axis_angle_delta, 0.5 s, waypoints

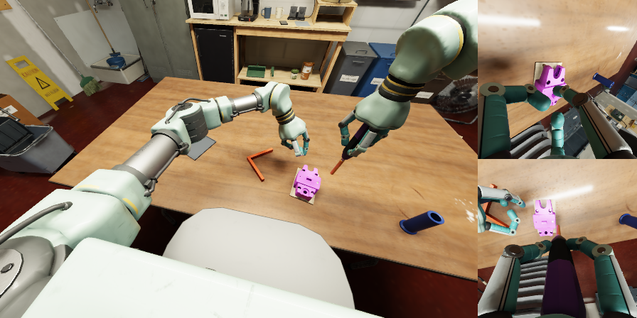R 460 -221 250, 0 0 -100, -70 -72 0, 25, tips 0 -18 145, 20 12 145, -17 10 145. L 543 -134 113, -16 -58 -80, 54 -73 43, 9, tips 0 0 147, 17 -10 108, -16 -9 109. Base. Camera 102 15 566, 61 14 -78, 22 -98 0

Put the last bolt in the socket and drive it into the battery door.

right position: 0.0 0.0 0.1; gripper: 1.0; thumb: 0.1 2.5 -1.5; index: -3.4 -1.9 -2.5; middle: 3.2 -1.6 -2.3
left position: 0.0 0.0 0.0; thumb: 0.0 0.0 0.0; index: 0.0 0.0 0.0; middle: 0.1 0.1 0.0
base: 0.0 0.0 0.0
